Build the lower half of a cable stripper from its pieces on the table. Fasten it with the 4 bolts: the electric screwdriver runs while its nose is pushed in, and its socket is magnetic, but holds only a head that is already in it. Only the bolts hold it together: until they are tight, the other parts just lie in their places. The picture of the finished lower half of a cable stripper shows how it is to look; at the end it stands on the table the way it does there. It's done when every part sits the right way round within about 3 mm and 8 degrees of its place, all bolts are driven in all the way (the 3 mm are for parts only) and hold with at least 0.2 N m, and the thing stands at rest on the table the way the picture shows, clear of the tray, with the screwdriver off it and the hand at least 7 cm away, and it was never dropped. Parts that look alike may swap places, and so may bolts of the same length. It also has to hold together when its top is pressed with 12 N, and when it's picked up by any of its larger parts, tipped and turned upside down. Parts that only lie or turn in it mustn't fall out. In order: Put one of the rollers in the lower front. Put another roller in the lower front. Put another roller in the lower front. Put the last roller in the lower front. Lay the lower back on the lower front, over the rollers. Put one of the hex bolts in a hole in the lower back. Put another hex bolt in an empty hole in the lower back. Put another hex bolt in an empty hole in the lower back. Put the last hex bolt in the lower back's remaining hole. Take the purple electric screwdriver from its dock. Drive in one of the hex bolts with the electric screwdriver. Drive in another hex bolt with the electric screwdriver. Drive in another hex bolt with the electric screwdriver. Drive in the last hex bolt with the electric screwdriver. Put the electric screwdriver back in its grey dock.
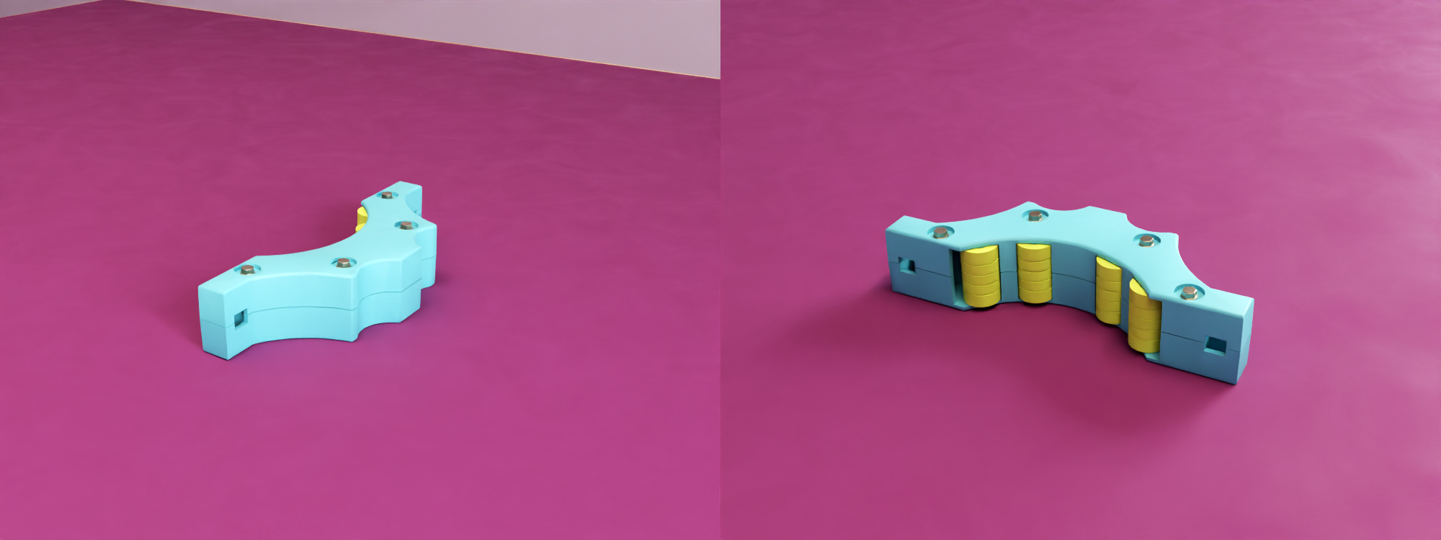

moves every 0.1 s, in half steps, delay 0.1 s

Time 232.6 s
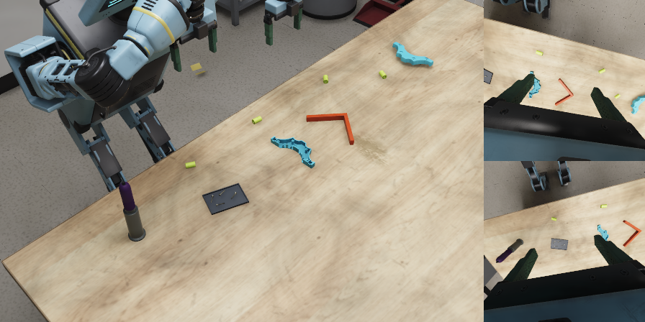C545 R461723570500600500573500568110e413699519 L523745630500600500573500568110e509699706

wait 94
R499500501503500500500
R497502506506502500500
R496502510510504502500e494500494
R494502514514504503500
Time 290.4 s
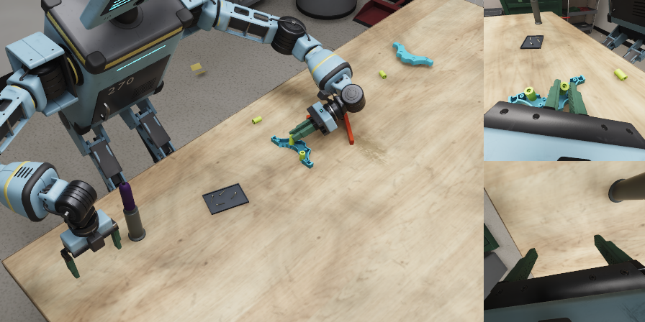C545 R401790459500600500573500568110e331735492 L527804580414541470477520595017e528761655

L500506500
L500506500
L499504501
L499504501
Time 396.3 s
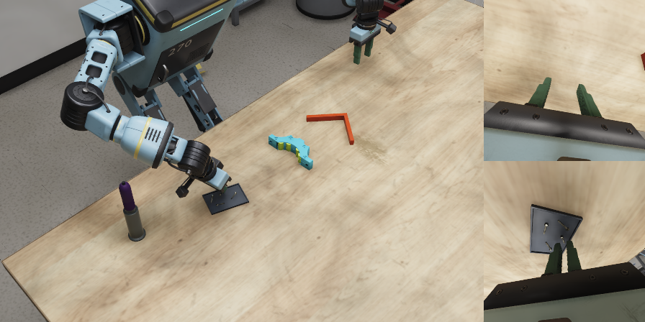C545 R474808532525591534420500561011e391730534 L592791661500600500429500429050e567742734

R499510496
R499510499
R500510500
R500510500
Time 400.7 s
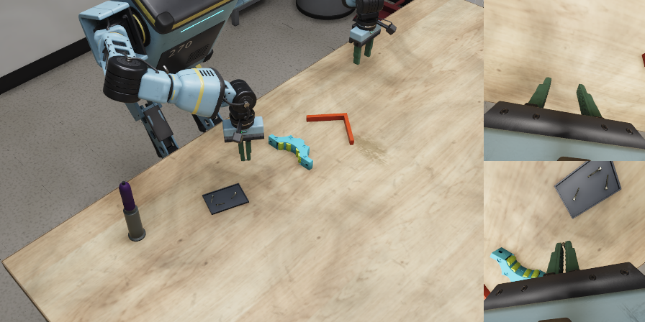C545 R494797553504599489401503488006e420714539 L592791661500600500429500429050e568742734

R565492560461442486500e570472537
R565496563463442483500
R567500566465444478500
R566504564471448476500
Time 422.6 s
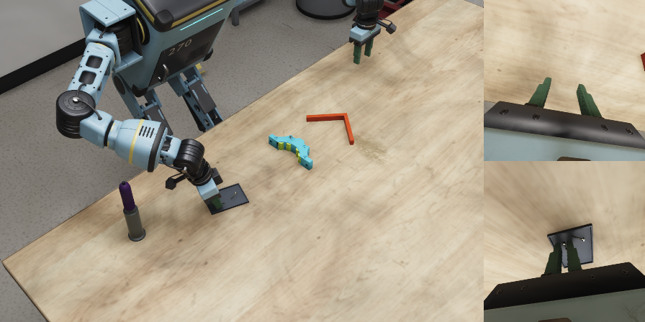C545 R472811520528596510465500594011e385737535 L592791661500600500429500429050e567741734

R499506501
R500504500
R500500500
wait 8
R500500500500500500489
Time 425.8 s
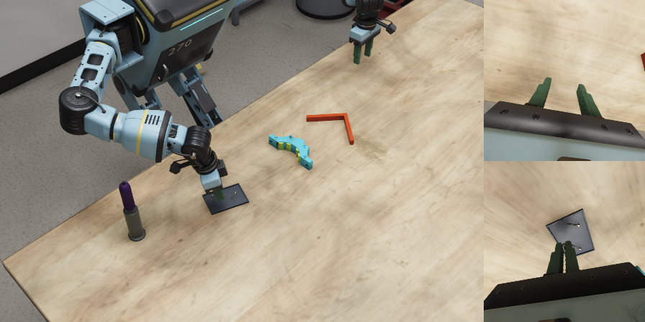C545 R475803522519598503489499599006e391732534 L592791661500600500429500429050e567741734

R532486521501558524500 Le500500500
R535488524503562525500
R539488526507564527500
R539494529511564526500
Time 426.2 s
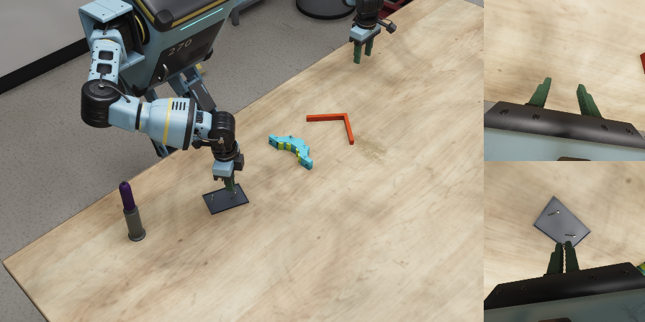C545 R482800526502600501529499596006e403728534 L592791661500600500429500429050e567741734

R542488531513562524500
R541488533515562521500
R542488534518562519500
R544488536520562517500
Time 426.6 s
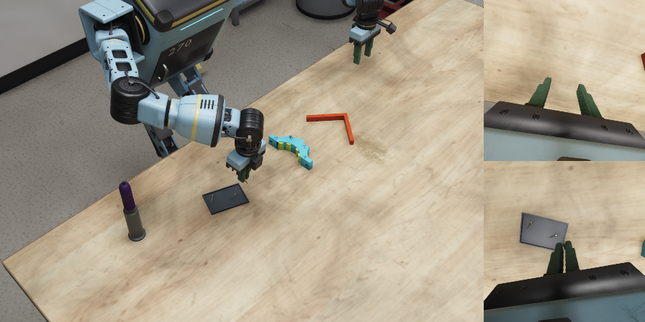C545 R492797534487598517575498567006e424729538 L592791661500600500429500429050e567741734

R546490536521562516500e554510520
R551490534524564510500
R552492533525564509500
R552496536527562504500
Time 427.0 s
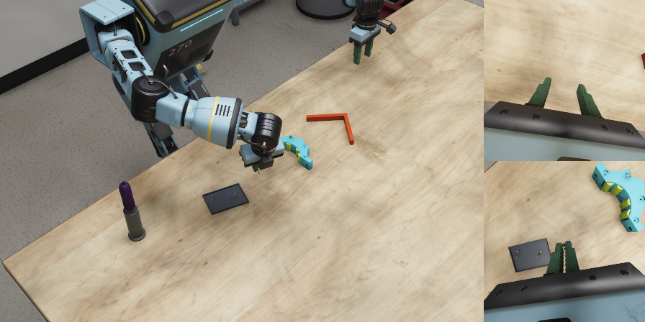C545 R502795541490593537595499530006e433732541 L592791661500600500429500429050e567742734

R553500537527562502500
R558500533527564499500e499520501
R558500530527564496500
R558500527526562492500
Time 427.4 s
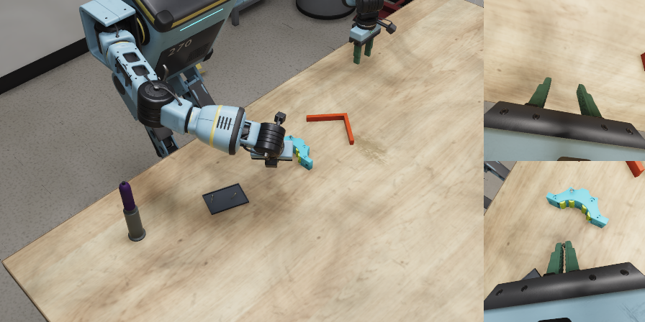C545 R514795548511583555598499482006e436737543 L592790661500600500429500429050e567741734

R555500525524560490500
R554500520521556487500e468518487
R549506519518550487500
R544508516513540490500
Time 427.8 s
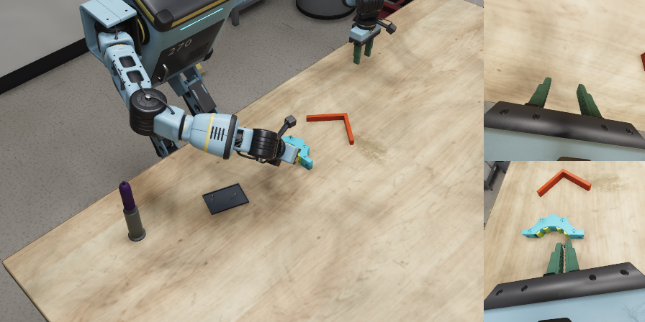C545 R527795554545570556578500438006e429743540 L592791661500600500429500429050e567741734

R532508513509528492500
R523506509506516494500
R514506506503508497500
R507504504
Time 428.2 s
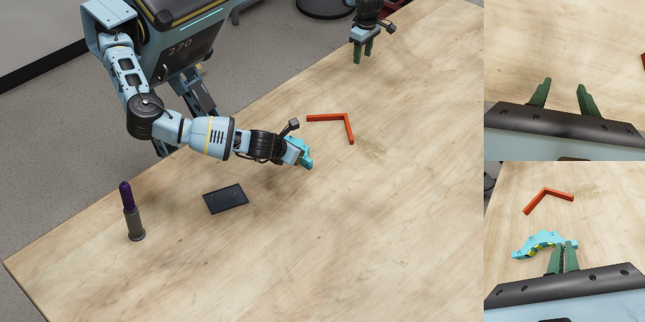C545 R533797556555565552569500428006e428745540 L592791661500600500429500429050e567741734

hold
hold
hold
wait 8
R504504501497502503500
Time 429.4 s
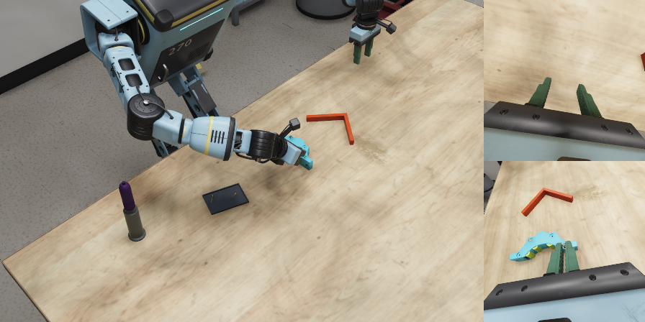C545 R533797556555565552568500427006e428745540 L592791661500600500429500429050e567741734

R507506504494502506500
R507506507494500506500
R506506506494500506500
R506504506496500504500
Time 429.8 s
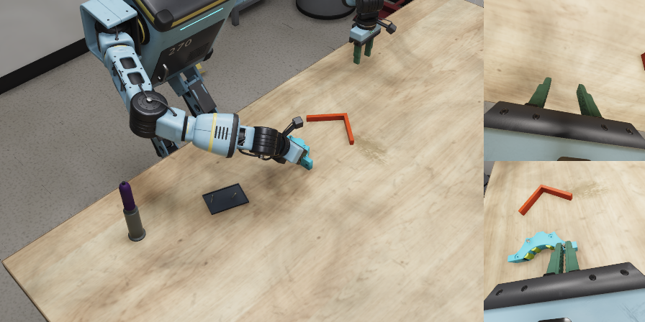C545 R534798557553569549568500427006e430744541 L592791661500600500429500429050e567741734

R507504507496500504500
R507506507
R506504506499500501500
R506504506
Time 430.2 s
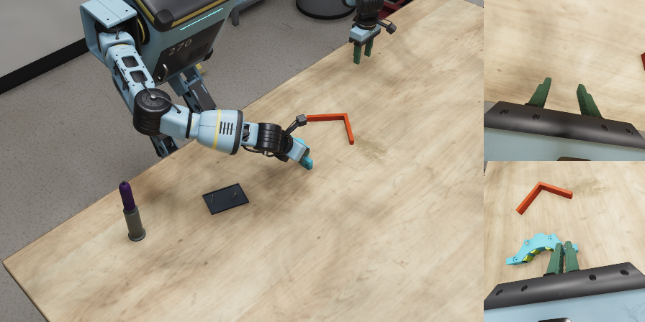C545 R536799559552571547568499427006e432743542 L592791661500600500429500429050e567741734

R506504503
R504504501
R503504500
hold
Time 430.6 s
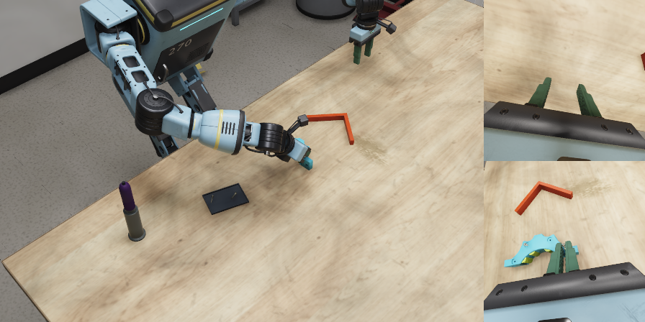C545 R537800559552571547568500427006e434743542 L592791661500600500429500429050e567741734

R500502500
R500502500
R500504500
R500504500
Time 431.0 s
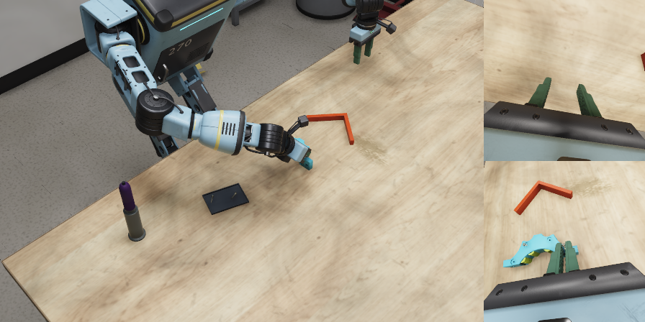C545 R537801559552571547568500427006e434744543 L592791661500600500429500429050e567741734

R500504500
R501504499
R500500500
hold
hold
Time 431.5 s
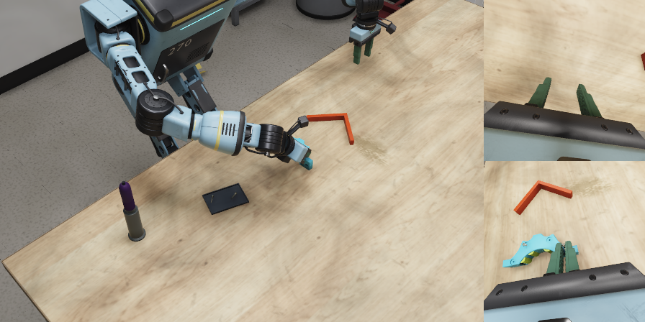C545 R537801559552571547568500427006e434744543 L592791661500600500429500429050e567741734

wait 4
R503500500
hold
R501502499
hold
R497502500
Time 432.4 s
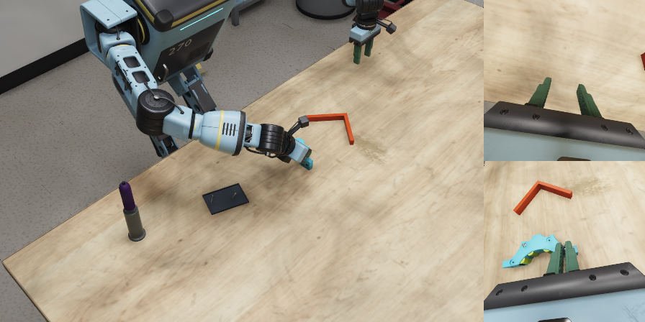C545 R537801559552571548568500427006e434744543 L592791661500600500429500429050e567741734

R497502503
R496502504
R499502501
R501502499
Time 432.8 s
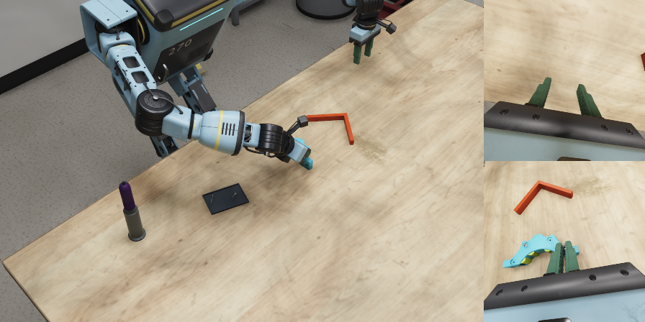C545 R537801560552571547568499427006e433744542 L592791661500600500429500429050e567741734

R503502500
R503502500
R503502500503500497500
R501500501507500493500
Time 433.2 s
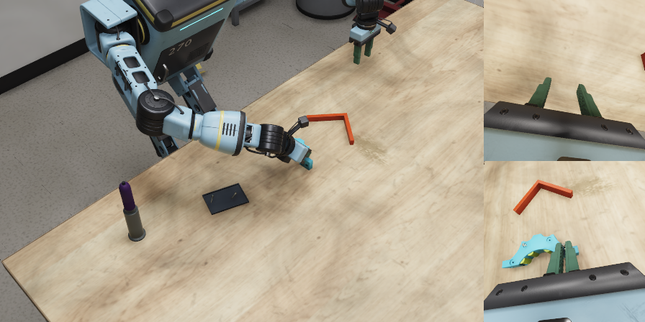C545 R537801560552571548568500427006e434744543 L592791661500600500429500429050e567741734

R500500500513500487500
R499500499516500482500
R496498499519500479500
R494498497519500479500
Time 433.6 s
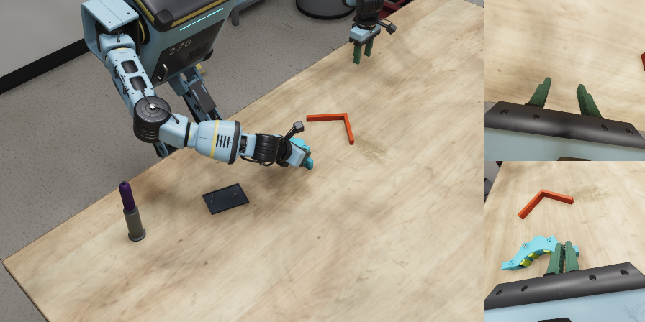C545 R537801560560558555568500427006e430753543 L592791661500600500429500429050e567741734

R496500496519500482500
R497500497516500485500
R497502497511500486500
R497502497509500489500
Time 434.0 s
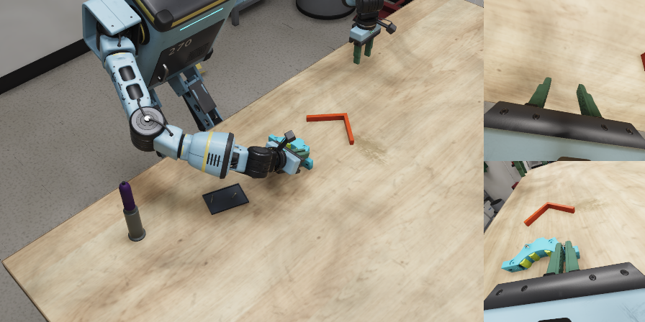C545 R536801559566543561568500427006e426761544 L592791661500600500429500429050e567741734

R499504499507500493500
R499504501
R499504501
R500504500e501510504
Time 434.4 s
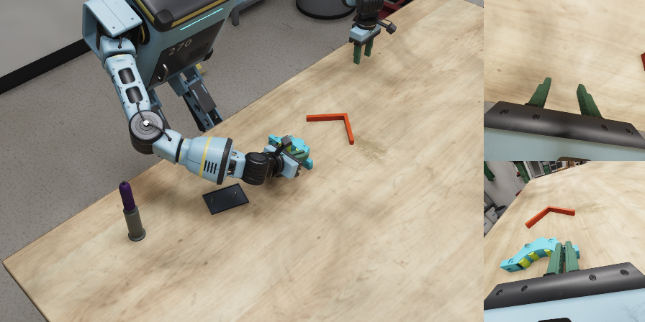C545 R536802559568539562568500426006e426763545 L592791661500600500429500429050e567741734

hold
hold
hold
hold
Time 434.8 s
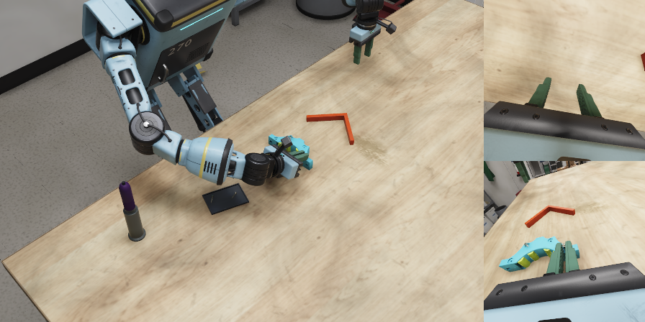C545 R536802559568539562568500427006e426764545 L592791661500600500429500429050e567741734

hold
R500500500500500500514
R500500500500500500508
hold
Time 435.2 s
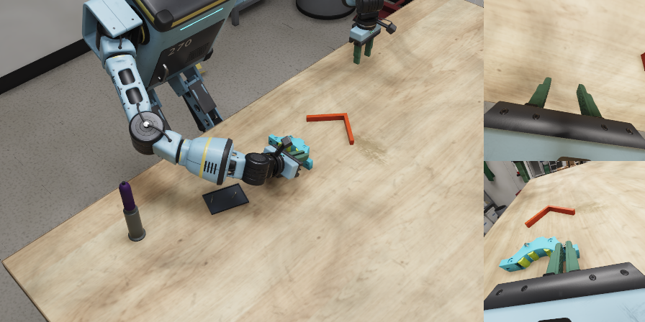C545 R536802559568539562568500427013e426764545 L592791661500600500429500429050e567741734

hold
hold
hold
hold
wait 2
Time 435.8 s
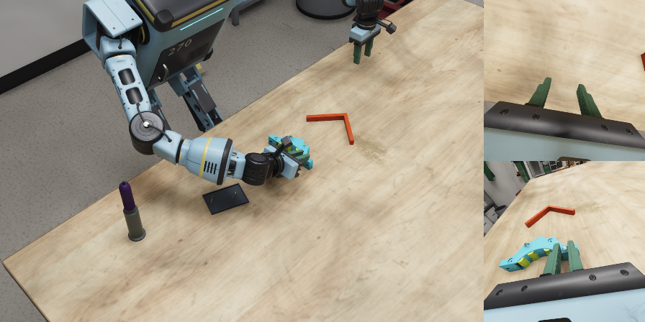C545 R536802559568539562568500427014e426764545 L592791661500600500429500429050e567741734

hold
hold
hold
hold
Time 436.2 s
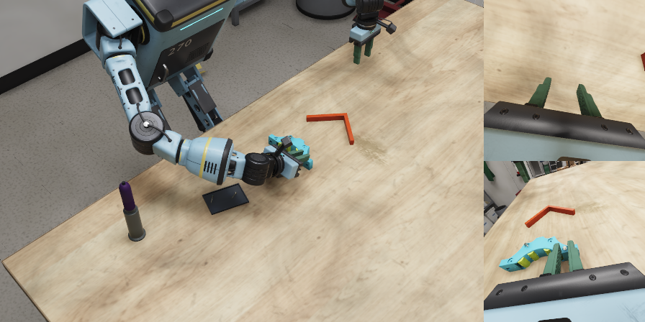C545 R536802559568539562568500427014e426764545 L592791661500600500429500429050e567741734

hold
hold
hold
hold
hold
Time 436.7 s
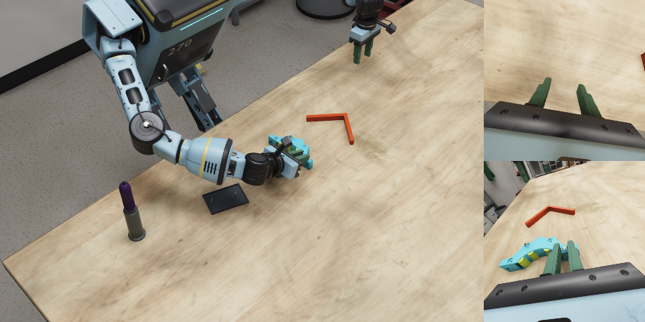C545 R536802559568539562568500427014e426764545 L592791661500600500429500429050e567741734

hold
hold
hold
hold
hold
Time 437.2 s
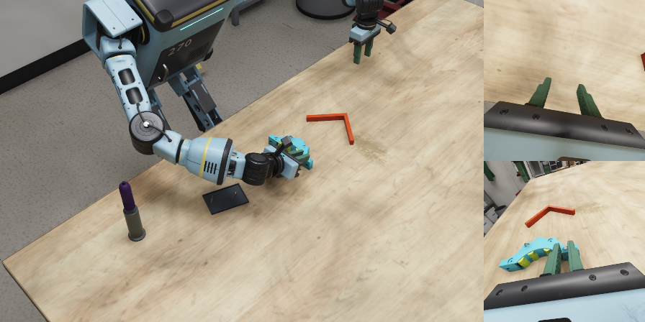C545 R536802559568539562568500427014e426764545 L592791661500600500429500429050e567741734

hold
hold
hold
hold
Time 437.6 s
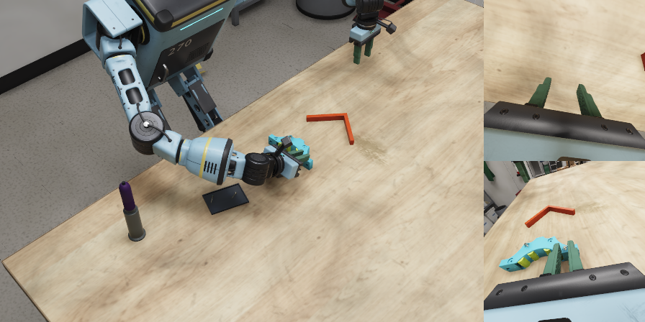C545 R536802559568539562568500427014e426764545 L592791661500600500429500429050e567741734

hold
hold
hold
hold
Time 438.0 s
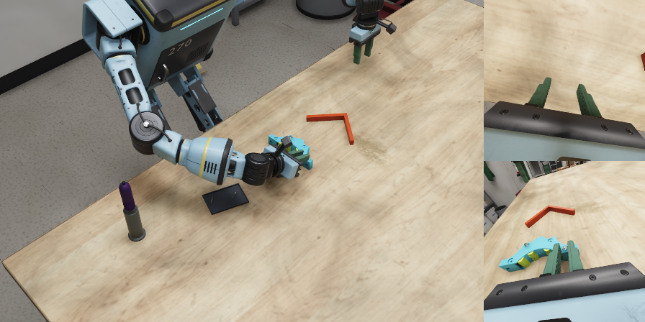C545 R536802559568539562568500427014e426764545 L592791661500600500429500429050e567741734

hold
hold
hold
hold
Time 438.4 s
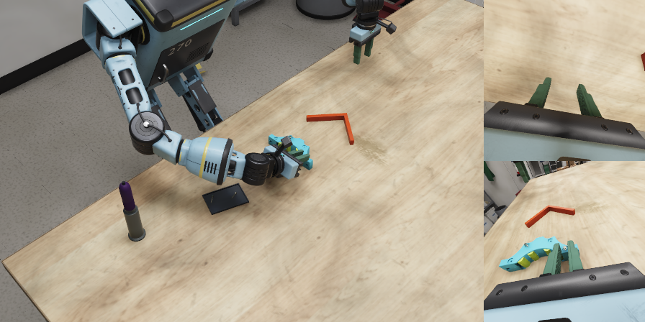C545 R536802559568539562568500427014e426764545 L592791661500600500429500429050e567741734

hold
hold
hold
hold
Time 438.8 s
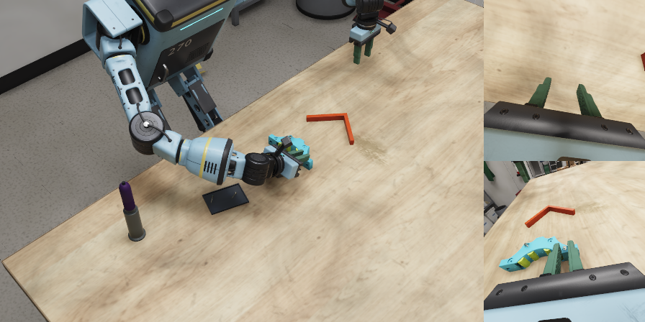C545 R536802559568539562568500427014e426764545 L592791661500600500429500429050e567741734

hold
hold
hold
hold
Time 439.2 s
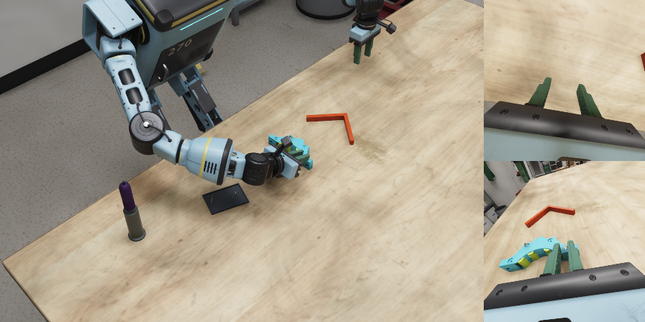C545 R536802559568539562568500427014e426764545 L592791661500600500429500429050e567741734

hold
hold
hold
hold
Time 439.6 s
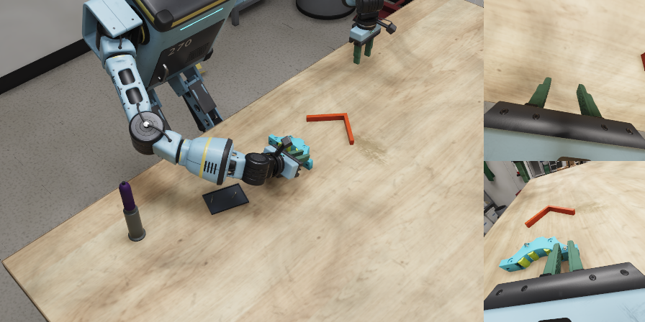C545 R536802559568539562568500427014e426764545 L592791661500600500429500429050e567741734

hold
hold
hold
hold
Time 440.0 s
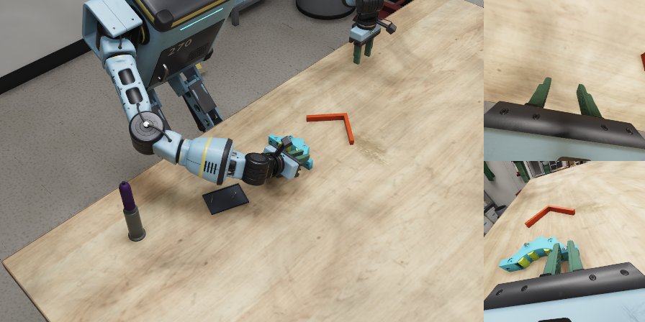C545 R536802559568539562568500427014e426764545 L592791661500600500429500429050e567741734

hold
hold
hold
hold
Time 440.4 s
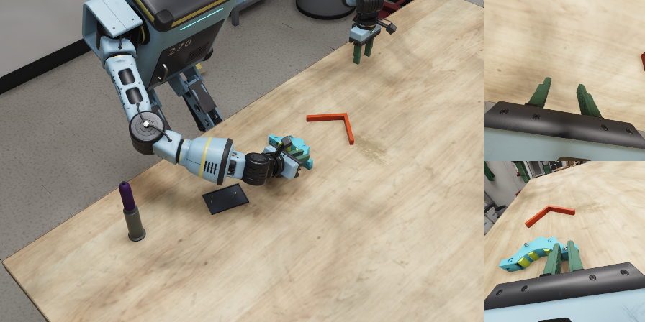C545 R536802559568539562568500427014e426764545 L592791661500600500429500429050e567741734

hold
hold
hold
hold
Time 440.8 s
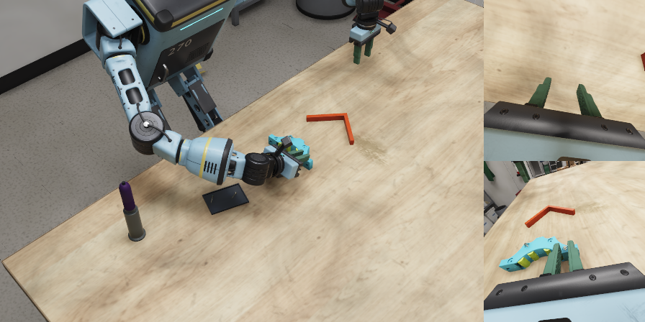C545 R536802559568539562568500427014e426764545 L592791661500600500429500429050e567741734

hold
hold
hold
hold
